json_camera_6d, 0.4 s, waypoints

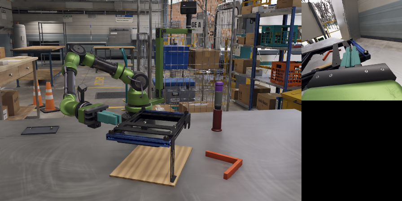R -112 60 909, 81 16 -56, -58 18 -79, 6. Camera 431, 0 -97 -22
{"arm": {"position": [-0.112, 0.060, 0.909], "rotation": [0.025, -0.970, -0.242, -0.582, 0.182, -0.793], "gripper": 0.006}}

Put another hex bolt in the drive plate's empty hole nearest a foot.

{"arm": {"position": [-0.112, 0.060, 0.911], "rotation": [0.025, -0.970, -0.242, -0.582, 0.183, -0.792], "gripper": 0.000}}
